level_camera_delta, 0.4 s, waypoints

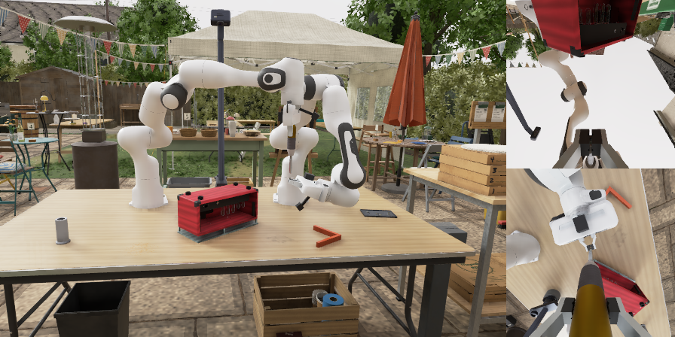R 156 127 1395, 2 100 0, -28 1 -96, 34. L 165 329 1396, -96 -27 -5, 5 0 -100, 2. Camera 1281, 0 19 98, 100 -2 0

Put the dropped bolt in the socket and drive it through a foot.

R498506499500500500490 L500500500500500500502
